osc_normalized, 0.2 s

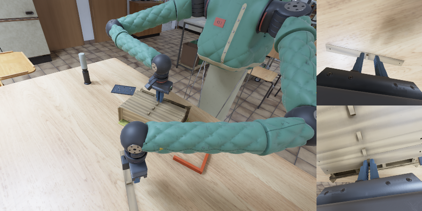R 567 -56 118, -12 -3 -99, 28 -96 0, 7. L 903 157 63, 0 0 -100, 45 89 0, 30. Base. Camera 1088 380 621, -59 -50 -63, -70 71 9

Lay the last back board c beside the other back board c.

[0.004, 0.011, 0.002, 0.013, -0.012, 0.002, 1.00, 0.000, 0.000, 0.000, 0.000, 0.000, 0.000, 0.46, 0.000, 0.000, 0.000]
